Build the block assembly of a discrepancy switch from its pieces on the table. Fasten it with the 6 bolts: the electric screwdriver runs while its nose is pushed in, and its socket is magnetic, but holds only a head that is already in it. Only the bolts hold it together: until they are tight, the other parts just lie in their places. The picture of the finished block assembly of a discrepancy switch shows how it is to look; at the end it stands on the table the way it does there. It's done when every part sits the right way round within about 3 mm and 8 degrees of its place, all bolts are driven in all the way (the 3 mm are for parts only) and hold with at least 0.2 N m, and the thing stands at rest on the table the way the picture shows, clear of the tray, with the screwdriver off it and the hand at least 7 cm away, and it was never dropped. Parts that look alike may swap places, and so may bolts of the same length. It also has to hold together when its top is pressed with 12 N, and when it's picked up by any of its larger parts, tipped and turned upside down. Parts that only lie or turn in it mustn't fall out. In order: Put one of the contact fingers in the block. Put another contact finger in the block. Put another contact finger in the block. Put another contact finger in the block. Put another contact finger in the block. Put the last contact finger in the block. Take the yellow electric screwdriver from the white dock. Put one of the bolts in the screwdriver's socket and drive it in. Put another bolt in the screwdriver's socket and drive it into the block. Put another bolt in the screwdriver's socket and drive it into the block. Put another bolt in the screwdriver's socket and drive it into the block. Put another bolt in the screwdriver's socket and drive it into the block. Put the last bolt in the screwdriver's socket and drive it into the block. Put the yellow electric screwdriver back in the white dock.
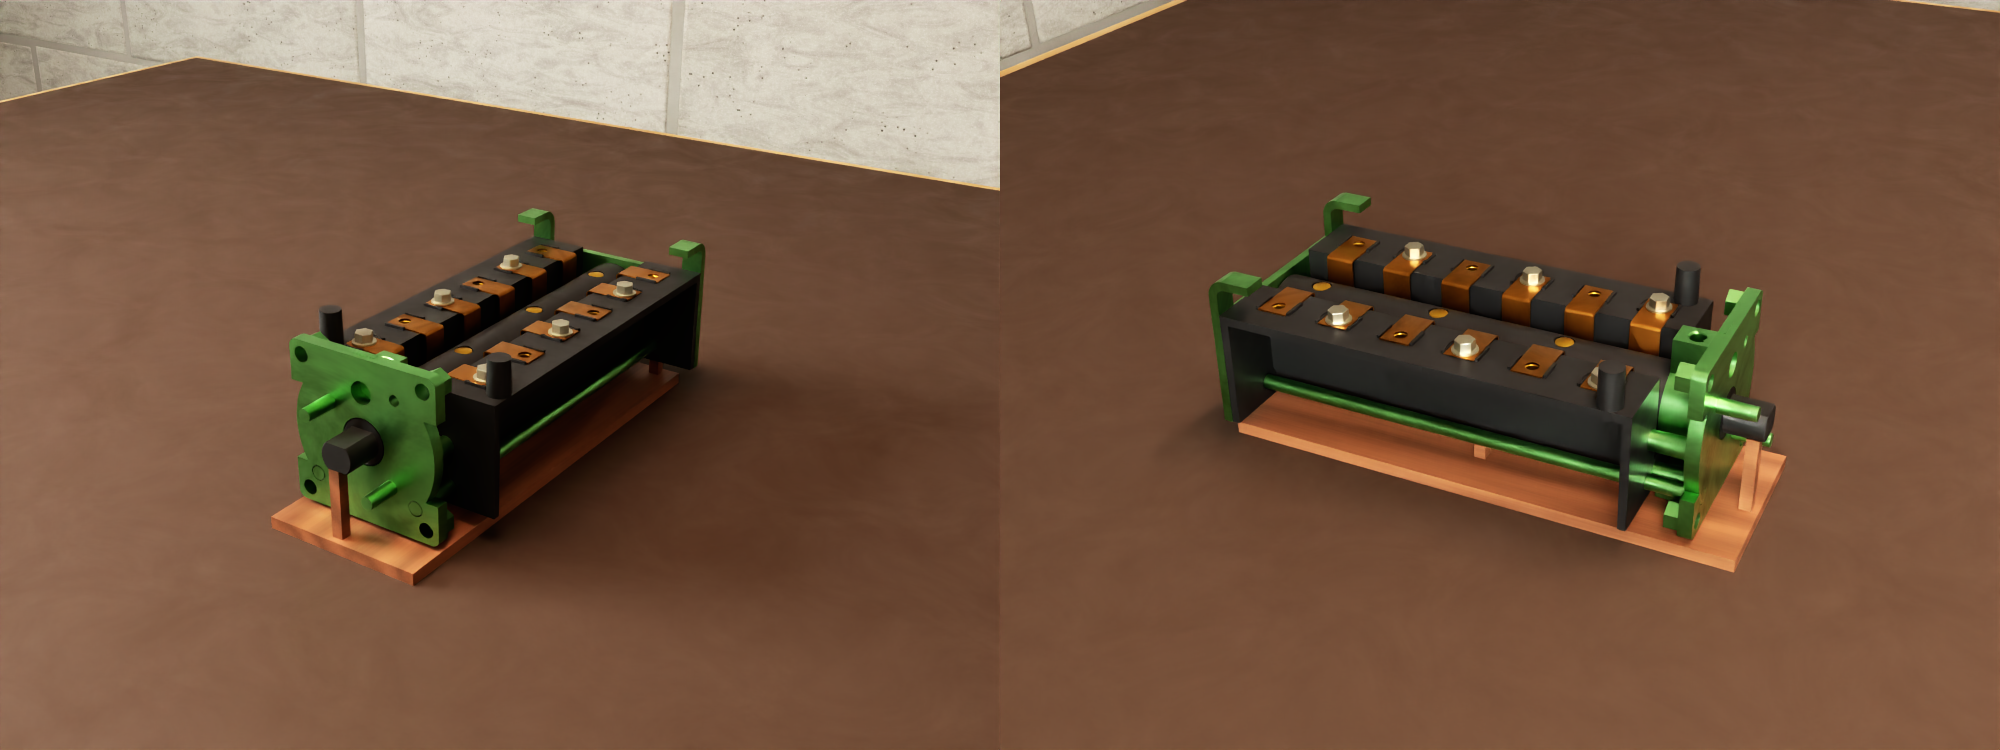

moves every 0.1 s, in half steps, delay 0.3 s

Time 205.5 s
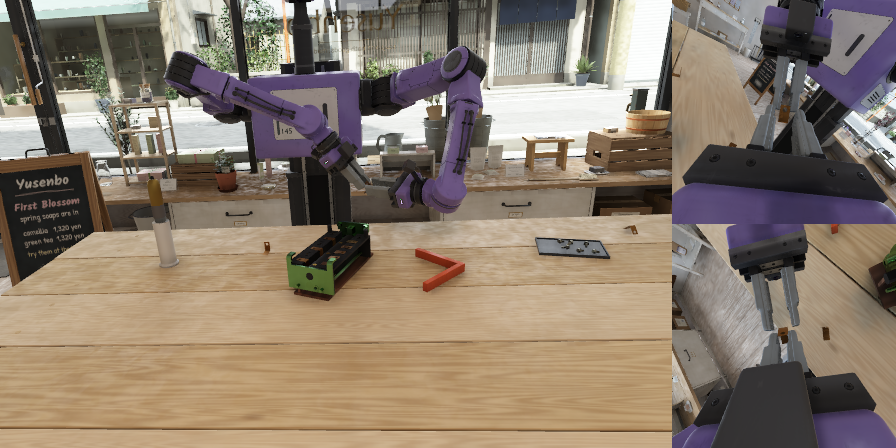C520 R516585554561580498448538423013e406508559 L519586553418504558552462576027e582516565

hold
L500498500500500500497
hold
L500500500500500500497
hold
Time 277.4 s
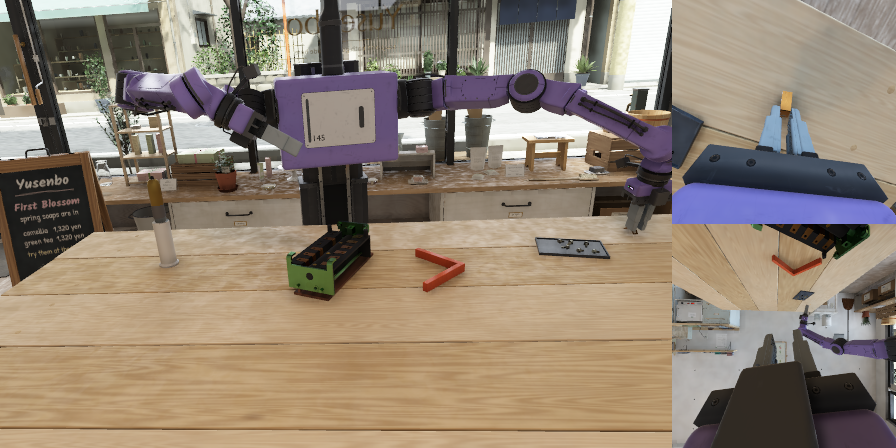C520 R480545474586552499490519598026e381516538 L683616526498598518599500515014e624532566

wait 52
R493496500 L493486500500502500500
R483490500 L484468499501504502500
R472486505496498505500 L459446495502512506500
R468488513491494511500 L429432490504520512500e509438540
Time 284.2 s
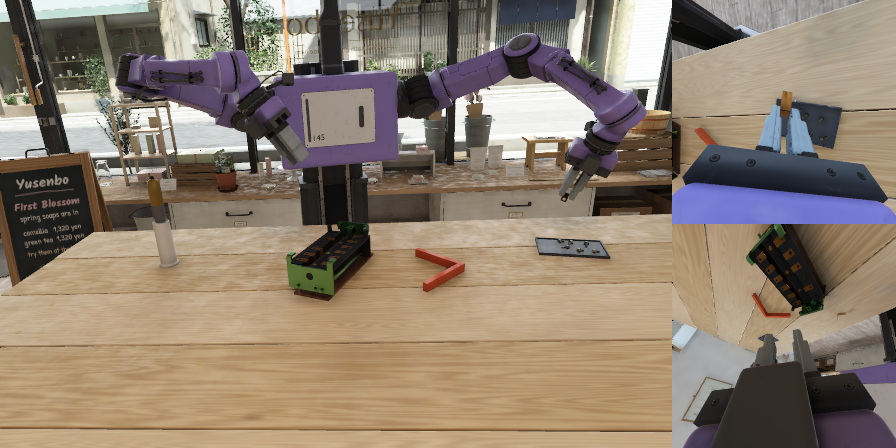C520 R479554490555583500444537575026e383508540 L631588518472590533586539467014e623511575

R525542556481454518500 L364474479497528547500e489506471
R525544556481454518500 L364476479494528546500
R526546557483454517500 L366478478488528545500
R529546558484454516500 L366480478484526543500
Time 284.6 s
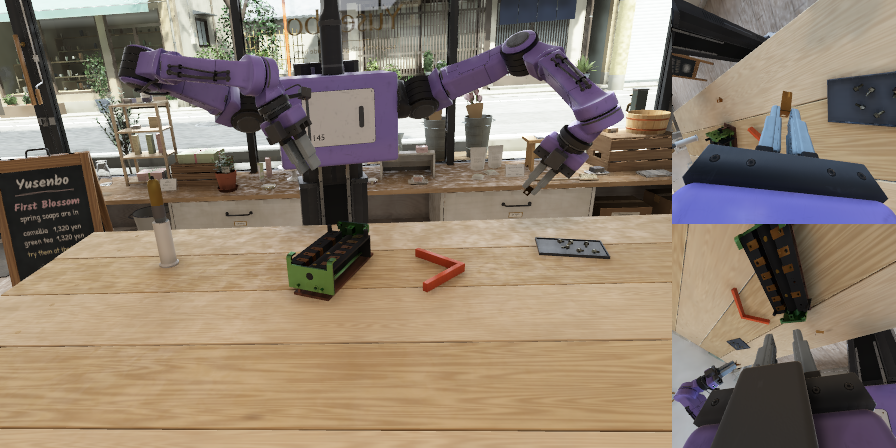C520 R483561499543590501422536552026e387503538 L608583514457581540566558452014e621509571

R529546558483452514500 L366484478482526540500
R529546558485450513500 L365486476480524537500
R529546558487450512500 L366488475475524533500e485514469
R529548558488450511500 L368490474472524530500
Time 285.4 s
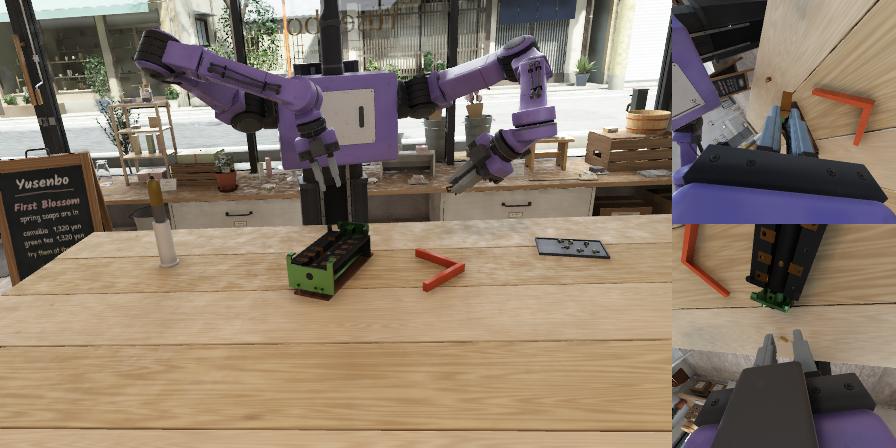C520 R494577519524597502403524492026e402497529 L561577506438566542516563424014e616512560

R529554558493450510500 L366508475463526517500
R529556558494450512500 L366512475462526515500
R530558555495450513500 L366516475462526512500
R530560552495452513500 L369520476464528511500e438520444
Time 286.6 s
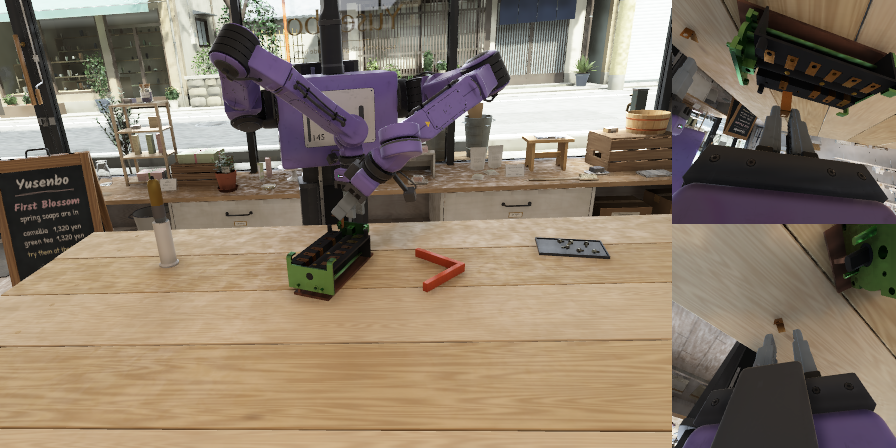C520 R509604544500600502436502423026e447497518 L496586492440574531461508408014e586518533

R501512502500498500500 L489518498
L496510498498500501500
hold
hold
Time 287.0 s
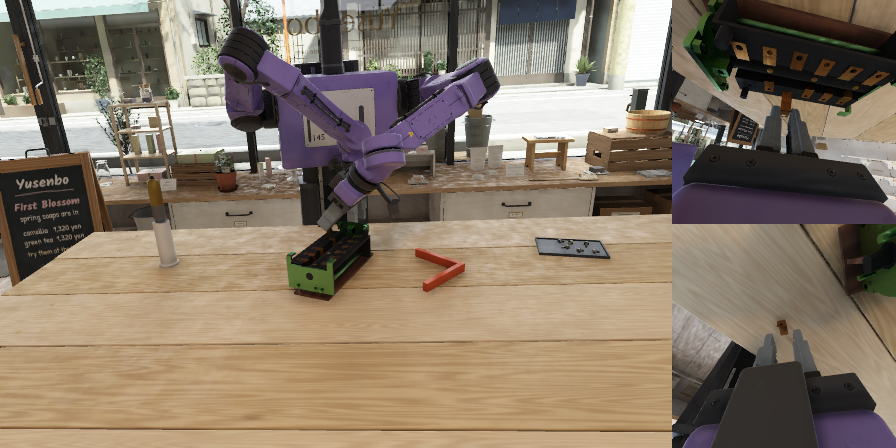C520 R510608545499600502439501421026e452499518 L490591491441575530457502410014e580522530

hold
hold
hold
hold
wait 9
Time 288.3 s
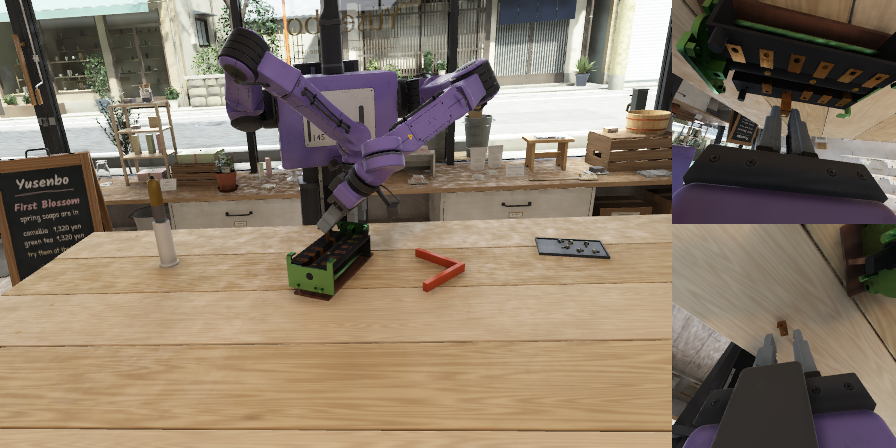C520 R510608545499600502439501421026e452500518 L490592491440575529457501410014e580522530

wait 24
L498504501
L498508501
L498512501
L500514500
L500514500
L500514500
L498514501
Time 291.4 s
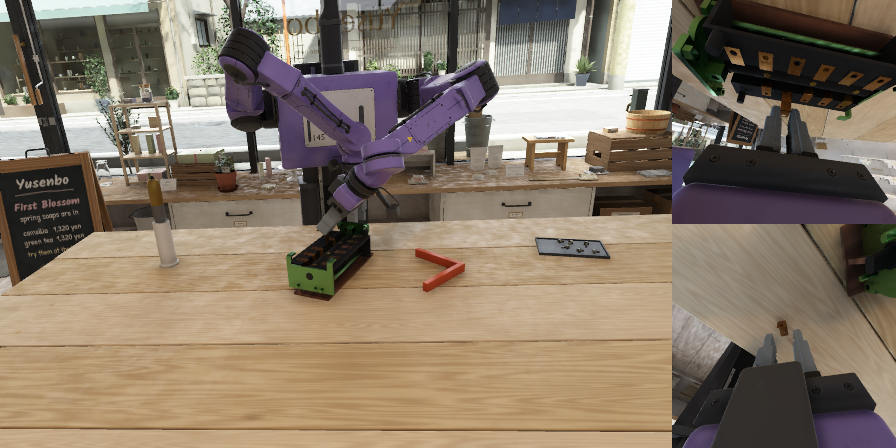C520 R510608545499600502439501421026e452500518 L489593491440575530457501410014e580523530

L498514501
L498514501
L500514500
L500514500499500498500
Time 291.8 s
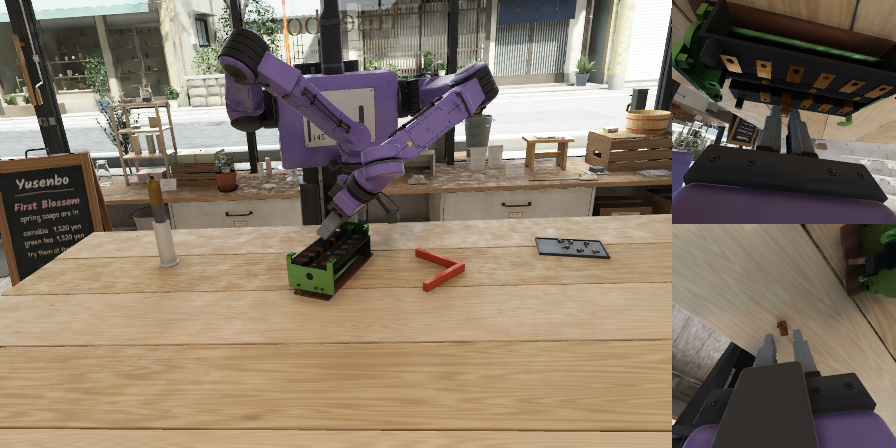C520 R510608545499600502439501421026e452500518 L489596491440575530457501410014e579524530

L500514500
L498512501
L500510500
L500508500
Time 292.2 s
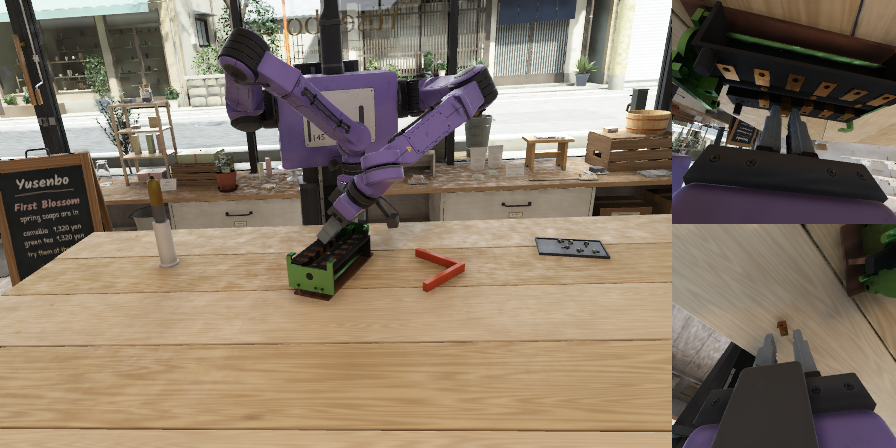C520 R510608545499600502439501421026e452500518 L489598491441575529457501410014e579526529

L500506500
hold
hold
hold
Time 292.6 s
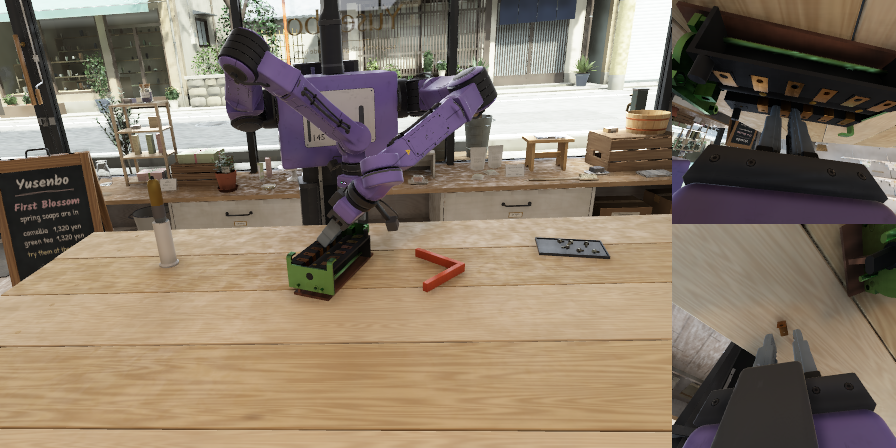C520 R510608545499600502439501421026e452500518 L489600491441575529457501410014e578526529

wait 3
L500500500500500500507
hold
hold
L500498500
L500494500
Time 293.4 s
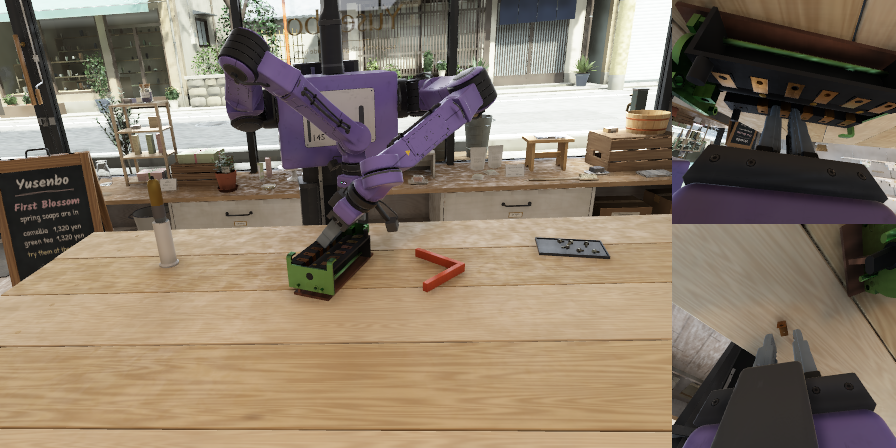C520 R510608545499600502439501421026e452500518 L489601491441575529457501410021e578527529

L500488500
L500484500500500500506
L502474499
L504464499
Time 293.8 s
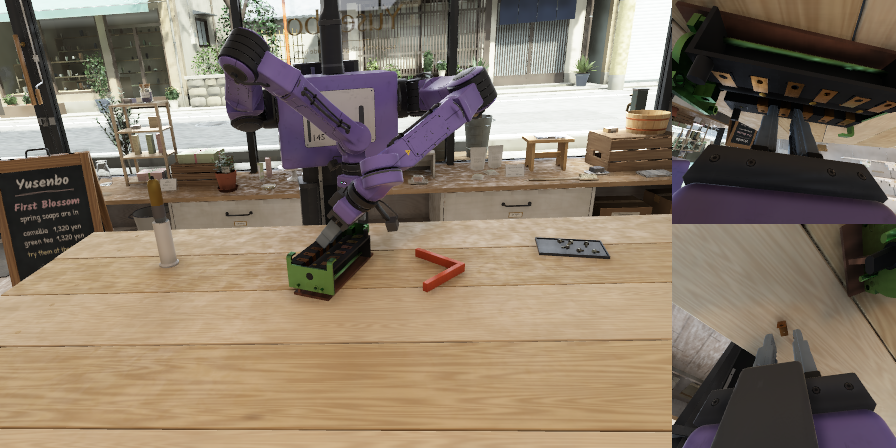C520 R510608545499600502439501421026e452500518 L489600491441575529457501410021e578527529

L506454498
L506450498
L503454498
L502462499
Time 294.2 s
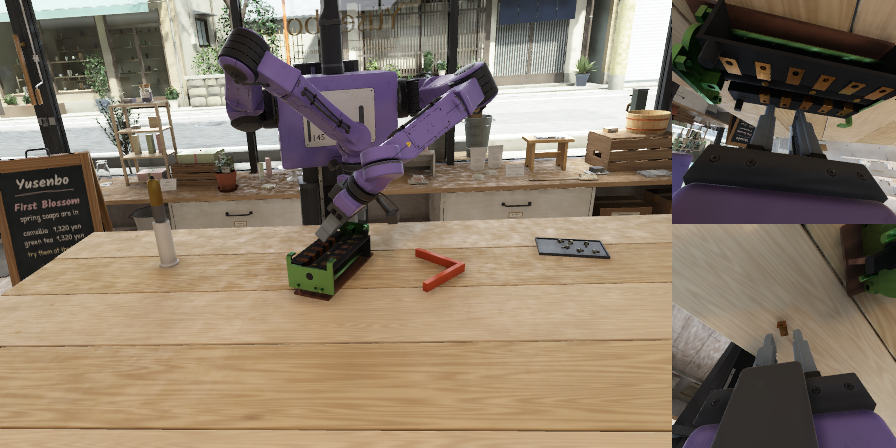C520 R510608545499600502439501421026e452500518 L489595491441575529457501410027e579524529

L500474500
hold
hold
hold
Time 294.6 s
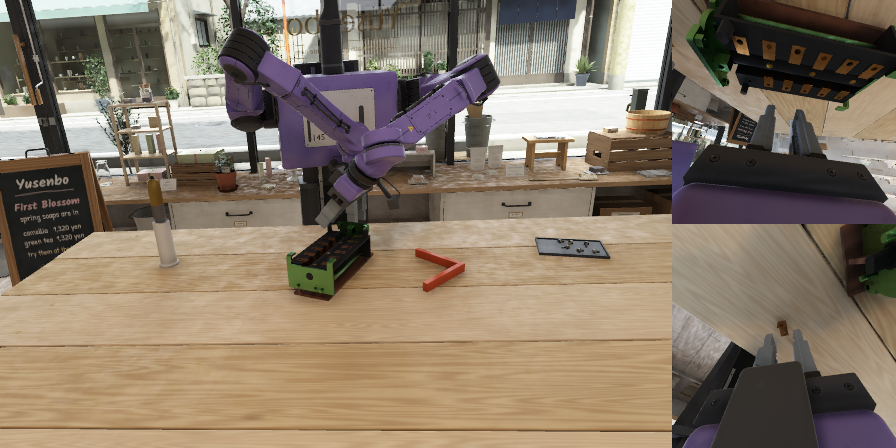C520 R510608545499600502439501421026e452500518 L490587491441575529457501410027e580520531

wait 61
R500502500
R501506502
R501510502
R503512500
R503514500
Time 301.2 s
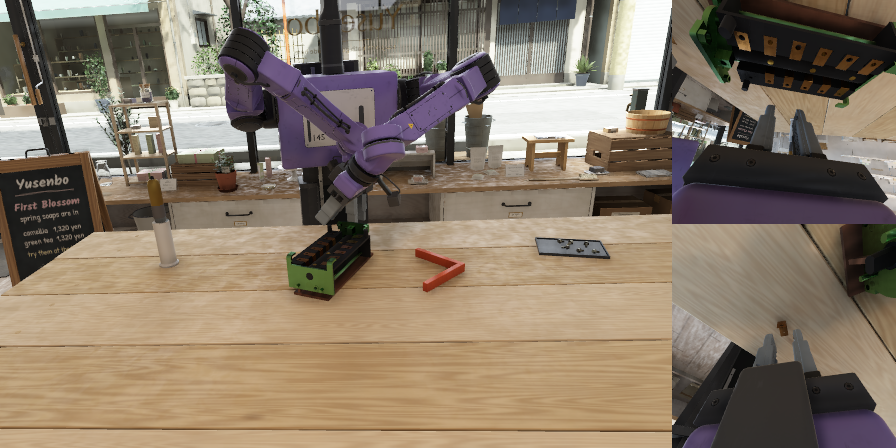C520 R510608545499600502439501421026e452500518 L490586491441575529457501410027e580519531

R501514502
R501514502
R500512500
R500512500
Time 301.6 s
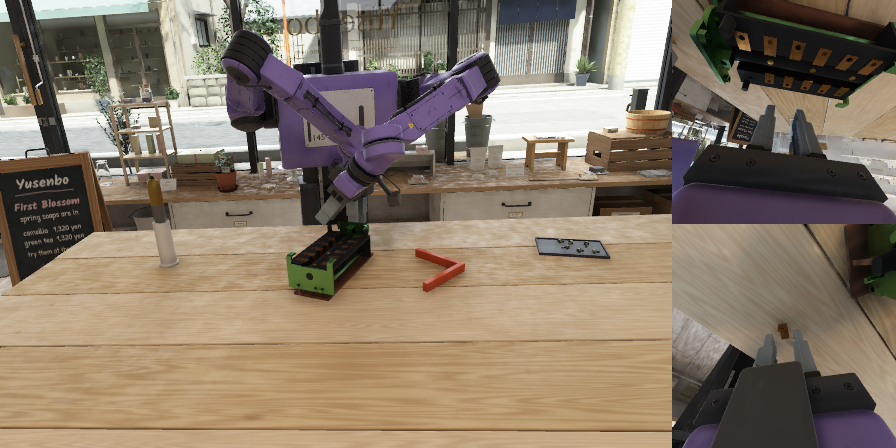C520 R510611545499600502439501421026e453501517 L490586491441575529457501410027e580519531

R500510500499500498500
hold
R500504500
hold
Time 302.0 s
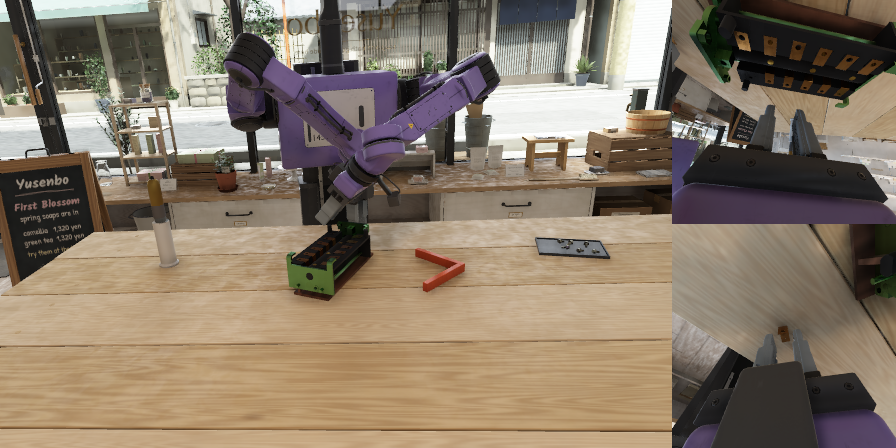C520 R511613545499600502439501421026e455502517 L490586491441575529457501410027e580519531

hold
hold
R500500500500500500497
hold
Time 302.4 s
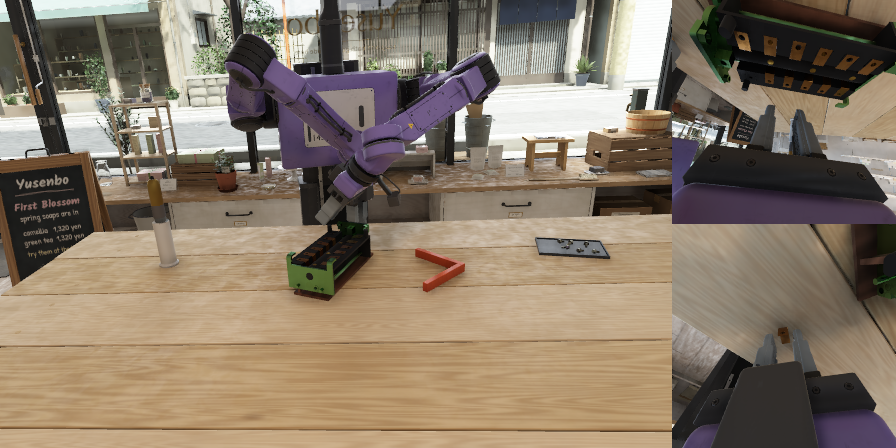C520 R511614545500600502439501421026e455503517 L490586491441575529457501410027e580519531

R500500500500500500497
hold
R500500500500500500497
hold
R500498500500500500497
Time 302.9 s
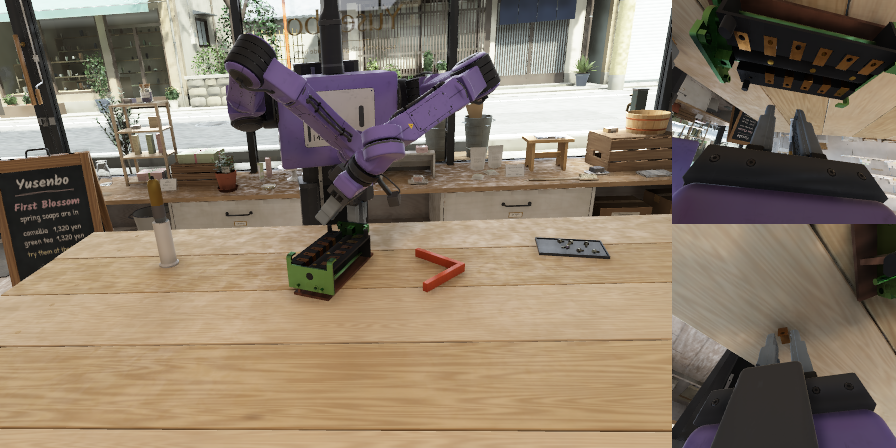C520 R511614545500600502439501421021e455503517 L490586491441575529457501410027e580519531

hold
R501498502500500500497
hold
hold
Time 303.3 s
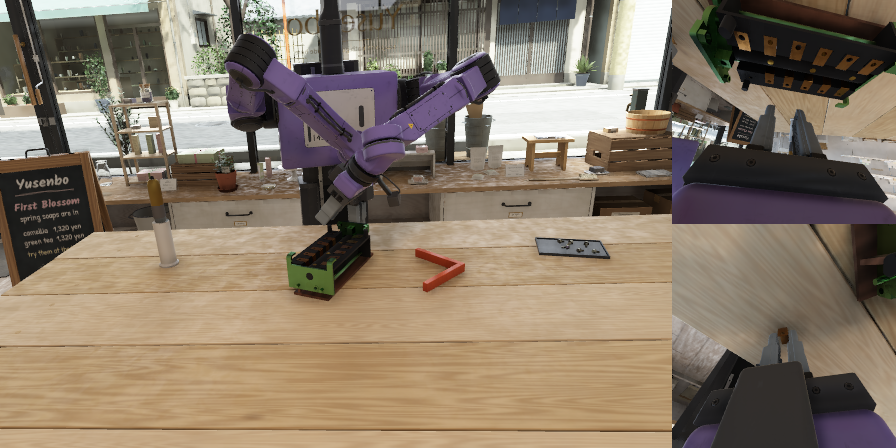C520 R511614545500600502439501421015e455503517 L490586491441575529457501410027e580519531

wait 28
R499496498 L504494499501500502500
R500480497500498500500 L514480502501500504500
R504458492499498496500 L533466505503498510500
R517434476493494487500 L564458511506498518500
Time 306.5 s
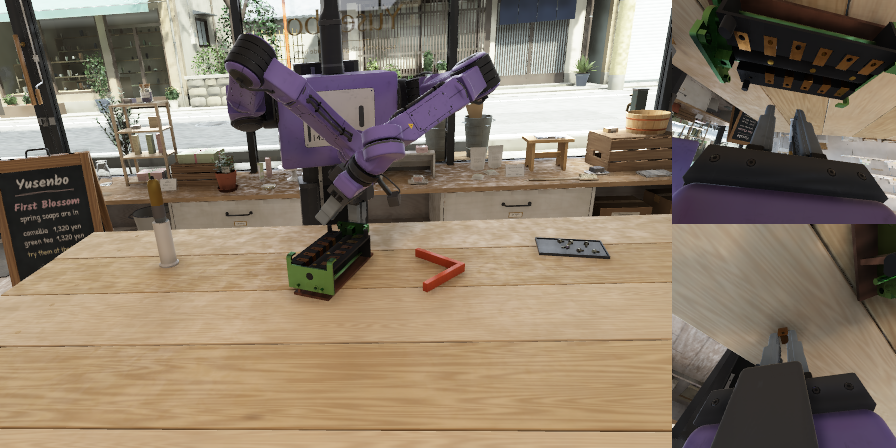C520 R511614545500600502439501421013e455503517 L490586491441575529457501410027e580519531

R530420459489490478500e440454519 L592462515510496525500e598522540
R543418437482486468500 L612470518514496529500
R550426425480484462500 L618480521515496531500
R554432414477482458500 L621486524515498534500
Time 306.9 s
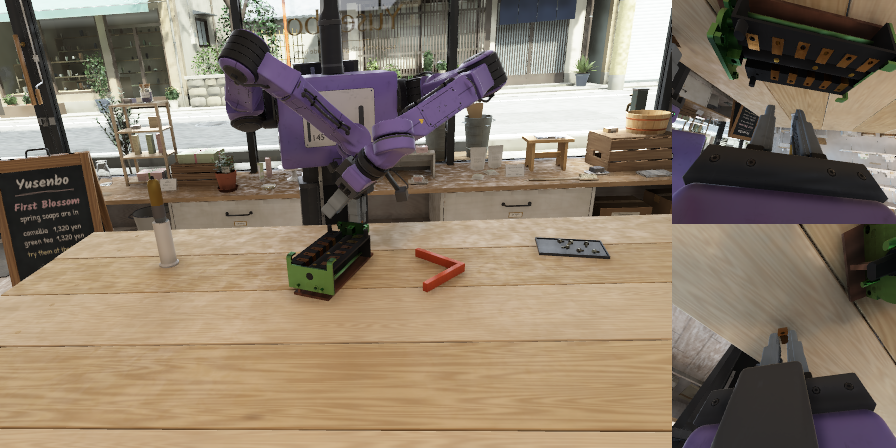C520 R511607544502600501440502420013e451500518 L495582491437572530458500409027e587518533

R557438408475482454500 L619494525515498534500
R558444406472482454500 L620498527516498536500
R556450410471482457500 L616500528515498534500
R547458422474484464500 L602504525513498532500
